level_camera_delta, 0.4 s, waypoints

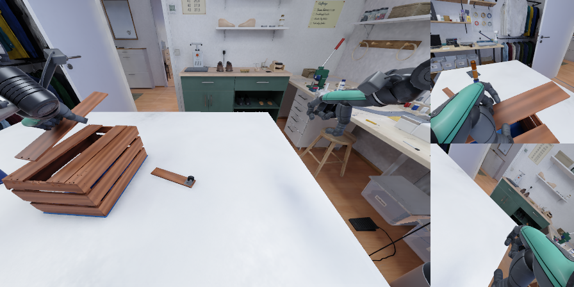R 305 212 373, -5 99 16, -26 -16 95, 32, tips 15 14 108, 15 79 110, 6 44 74, -10 40 66, -22 39 59. L -439 203 399, -4 77 63, 98 14 -11, 28, tips 16 -17 107, 17 -76 107, 7 -45 63, -10 -43 56, -21 -42 51. Base. Head 0 23. Camera 1217, 0 59 80, 100 0 0

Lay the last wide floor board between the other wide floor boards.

R500500500500500500499t500500500i500500500m500500499r500500500l500500500 L486565487484496490485t501494498i501507498m500500500r500500500l500500500 B500500500
